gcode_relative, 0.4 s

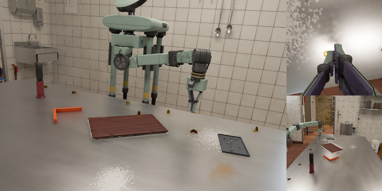R 547 525 72, 1 -1 -100, -25 -97 0, 0. Base. Camera 1539 603 403, -91 -31 -29, -34 94 8

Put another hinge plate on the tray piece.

G91 G1 X35.7 Y-74.5 Z21.8 A-1.3 B-1.3 C-7.5 S0.4
